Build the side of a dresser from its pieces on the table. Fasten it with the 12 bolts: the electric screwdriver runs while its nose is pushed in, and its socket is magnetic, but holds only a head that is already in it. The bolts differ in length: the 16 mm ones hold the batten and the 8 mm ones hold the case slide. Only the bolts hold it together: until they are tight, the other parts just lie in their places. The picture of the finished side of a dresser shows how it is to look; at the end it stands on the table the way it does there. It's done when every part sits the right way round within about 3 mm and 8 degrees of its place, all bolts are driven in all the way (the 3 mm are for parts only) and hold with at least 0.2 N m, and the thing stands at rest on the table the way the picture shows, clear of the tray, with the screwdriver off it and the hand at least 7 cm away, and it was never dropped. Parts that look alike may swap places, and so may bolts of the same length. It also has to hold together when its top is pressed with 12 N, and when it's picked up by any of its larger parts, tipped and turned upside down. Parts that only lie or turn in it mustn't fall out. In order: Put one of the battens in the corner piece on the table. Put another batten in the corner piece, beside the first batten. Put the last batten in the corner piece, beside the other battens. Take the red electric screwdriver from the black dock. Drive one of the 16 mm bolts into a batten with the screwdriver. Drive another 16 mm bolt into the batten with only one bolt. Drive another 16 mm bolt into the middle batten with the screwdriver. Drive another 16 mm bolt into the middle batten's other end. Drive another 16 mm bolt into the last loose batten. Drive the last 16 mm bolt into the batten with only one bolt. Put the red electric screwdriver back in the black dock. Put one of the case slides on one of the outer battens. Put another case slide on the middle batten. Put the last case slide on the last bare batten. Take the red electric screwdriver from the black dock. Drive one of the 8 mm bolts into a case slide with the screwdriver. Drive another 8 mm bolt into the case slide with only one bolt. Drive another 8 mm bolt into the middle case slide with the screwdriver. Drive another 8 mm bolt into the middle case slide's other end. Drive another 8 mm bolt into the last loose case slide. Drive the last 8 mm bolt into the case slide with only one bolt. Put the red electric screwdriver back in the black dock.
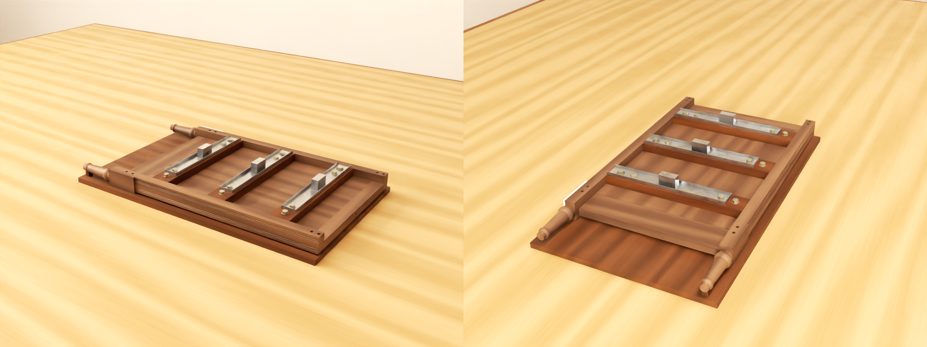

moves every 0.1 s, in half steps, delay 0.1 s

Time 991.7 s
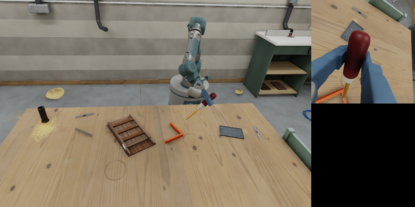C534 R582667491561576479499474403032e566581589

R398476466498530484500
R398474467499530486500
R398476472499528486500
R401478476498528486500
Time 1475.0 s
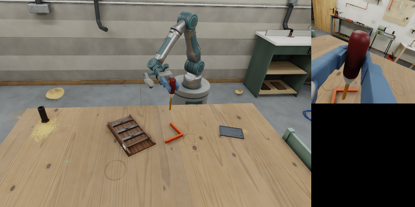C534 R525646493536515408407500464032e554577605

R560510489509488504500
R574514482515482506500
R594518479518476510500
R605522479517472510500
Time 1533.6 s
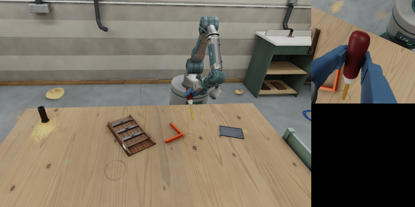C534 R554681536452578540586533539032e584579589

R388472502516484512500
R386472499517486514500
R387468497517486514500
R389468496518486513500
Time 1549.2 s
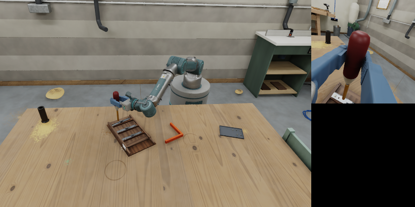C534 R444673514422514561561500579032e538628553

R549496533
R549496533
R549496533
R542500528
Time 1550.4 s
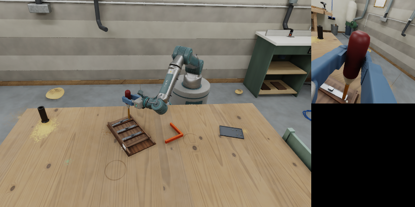C534 R458676523422514562562500578032e544618556

R506500495
hold
R504496499
hold
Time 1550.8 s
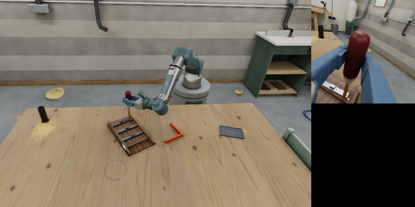C534 R459677521422514561562500578032e545619555

hold
R500494503
R499492506
R499490508
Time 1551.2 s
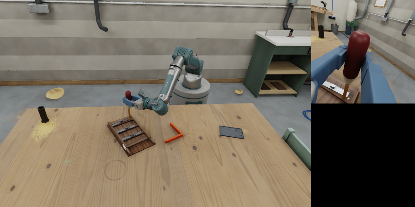C534 R459677521422515561562500578032e545618555

R499484508
R498480507
R498478507
R498480507
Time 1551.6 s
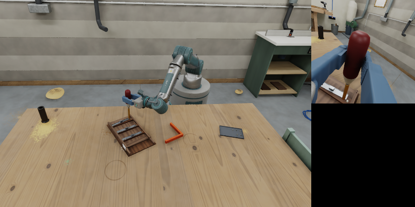C534 R458675522422515561562500578032e545617556

R501484504
R502488503
hold
hold
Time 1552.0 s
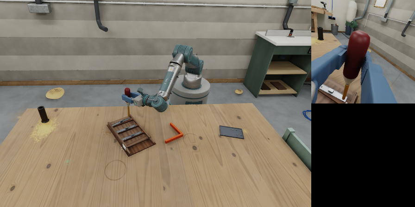C534 R458672523422515561562500578032e545615557

hold
hold
hold
hold
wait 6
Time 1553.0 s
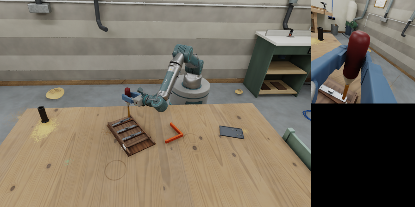C534 R458672523422515561562500578032e545615557

hold
hold
hold
hold
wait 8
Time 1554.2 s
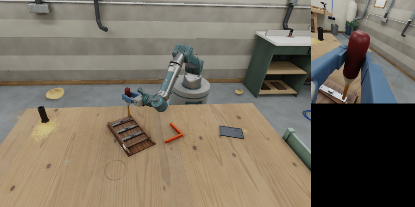C534 R458672523422515561562500578032e545615557

hold
hold
hold
hold
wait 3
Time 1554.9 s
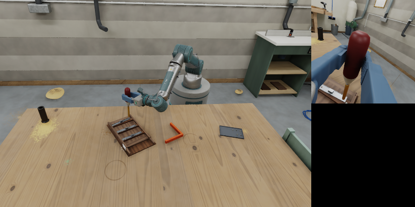C534 R458672523422515561562500578032e545615557

hold
hold
hold
hold
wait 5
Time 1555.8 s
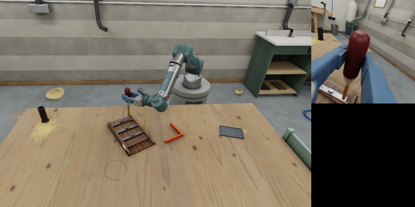C534 R458672523422515561562500578032e545615557

hold
hold
hold
hold
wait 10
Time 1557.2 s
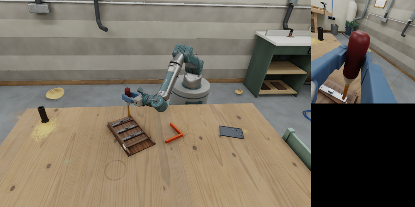C534 R458672523422515561562500578032e545615557

hold
hold
hold
hold
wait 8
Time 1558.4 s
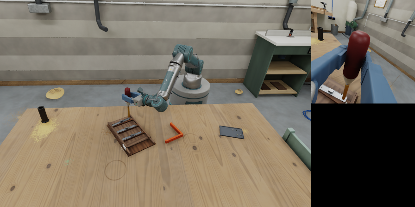C534 R458672523422515561562500578032e545615557

hold
hold
hold
hold
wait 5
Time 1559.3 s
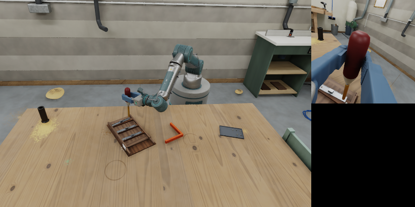C534 R458672523422515561562500578032e545615557

hold
hold
hold
hold
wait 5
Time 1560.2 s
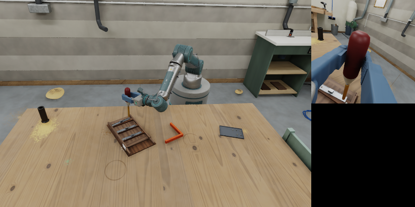C534 R458672523422515561562500578032e545615557

hold
hold
hold
hold
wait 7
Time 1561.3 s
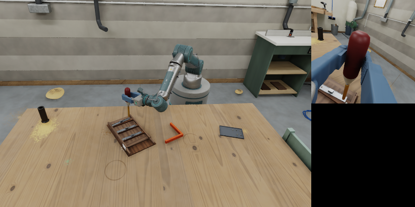C534 R458672523422515561562500578032e545615557

hold
R496496498
R477496487
R461498477
R456498474
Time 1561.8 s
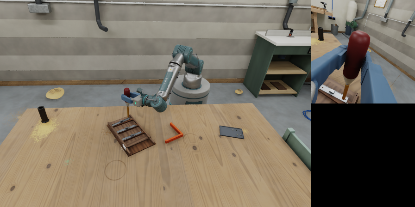C534 R456672521423515562562500578032e544617556

R456496471
R456494471
R456496471
R456496471
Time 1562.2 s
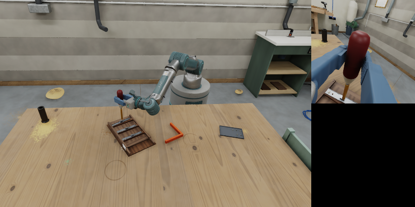C534 R446672515423515562563500578032e538628553

R456496471
R453494471
R459498474
R477506488
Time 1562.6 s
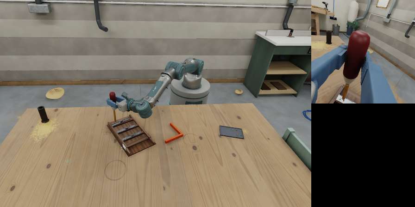C534 R436672508423515562563500578032e533644549

R496514498
R503510503
R504508502
R504504502
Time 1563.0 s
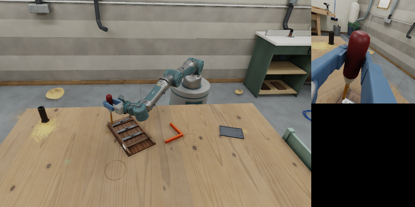C534 R433675506422514561562500578032e531654548

R507500499
R507496499
R508496501
R507494502
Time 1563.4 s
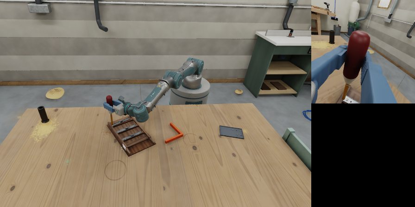C534 R433676505422515561562500579032e532658547

hold
R505496503
hold
hold
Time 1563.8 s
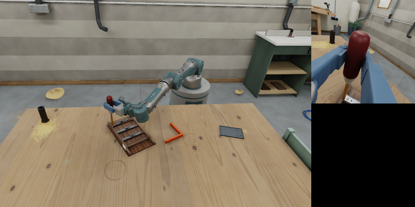C534 R433676504422514561562500579032e532659547

hold
R503494510
R501492512
R500484513
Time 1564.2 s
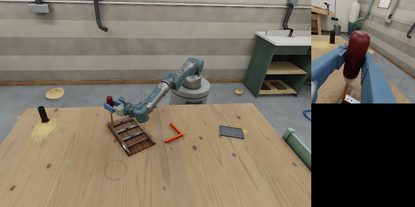C534 R433676505422514561562500579032e532657547

R500480510
R500478510
R507482512
R525486521
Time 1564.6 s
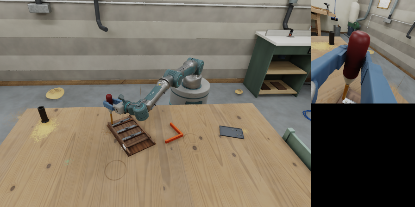C534 R433674506422514561562500578032e532654548

R542492531
R550494537
R548496539
R547496537
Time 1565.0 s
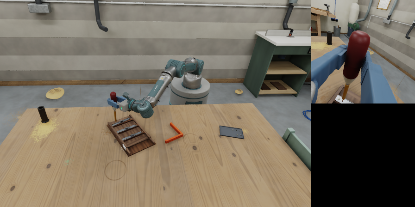C534 R440672511422514561561500579032e535636551

R548498536
R550498535
R550498535
R548498536
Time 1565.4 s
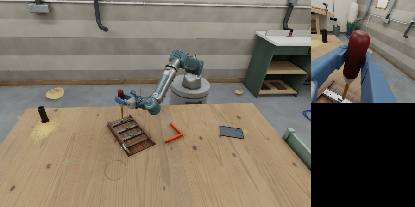C534 R451673519422514561561500579032e542620556

R542500531
R526508517
R511514507
R500514503
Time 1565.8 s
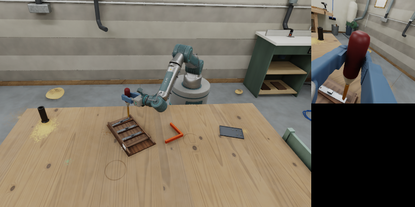C534 R457674524422514561562500579032e544615557

R501506502
R503502498
R508498494
R508498494
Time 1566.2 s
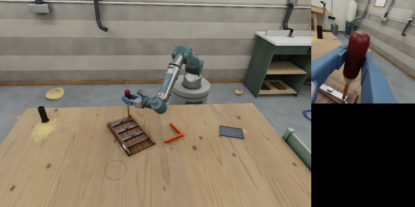C534 R458677523422515561562500578032e544618556

R506496495
R503496498
R503494498
hold
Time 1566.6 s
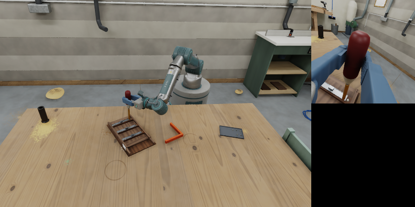C534 R458677522422515561562500578032e544618555

R504494499
hold
R502496503
R501494507
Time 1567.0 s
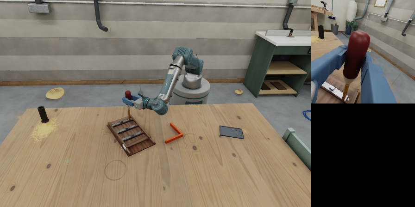C534 R459677521422514561562500578032e545618555

R499492508
R498486507
R498482507
R499480508
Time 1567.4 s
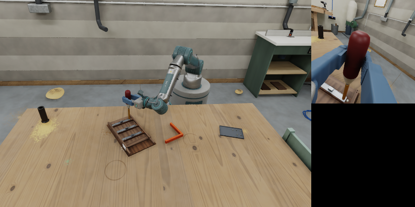C534 R458675522422515561562500578032e545617556

R499482508
R501484504
R502486503
hold
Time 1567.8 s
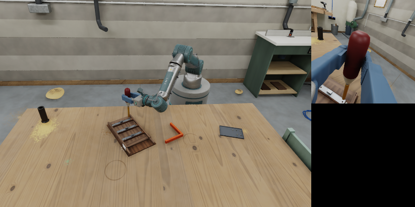C534 R458673523422515561562500578032e545615557

hold
R501496502
hold
hold
hold
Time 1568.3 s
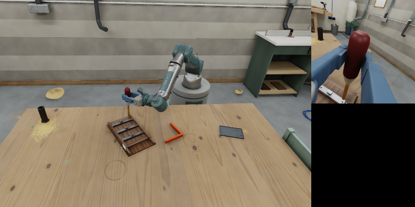C534 R458672523422515561562500578032e545615557

hold
hold
hold
hold
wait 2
